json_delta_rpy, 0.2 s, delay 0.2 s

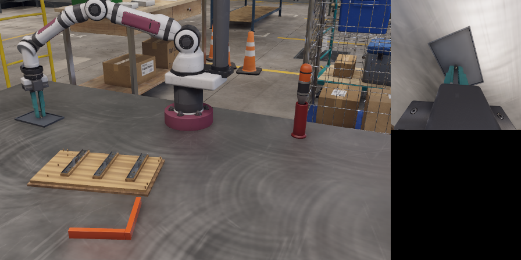R 190 -506 777, 0 -1 -100, 88 -48 0, 10. Camera 1176 582 1318, -82 -39 -41, -42 91 -1

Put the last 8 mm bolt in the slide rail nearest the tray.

{"arm": {"position": {"x": 0.0, "y": -1.3, "z": -0.4}, "rotation": {"roll": 0.1, "pitch": 0.0, "yaw": 1.9}}}
